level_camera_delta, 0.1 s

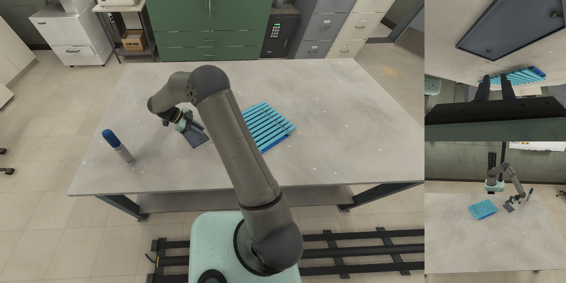R -52 606 489, 76 65 -6, 8 0 100, 21. Base. Camera 671, 0 82 57, 100 0 0

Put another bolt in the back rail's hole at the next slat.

R486509491500486493500
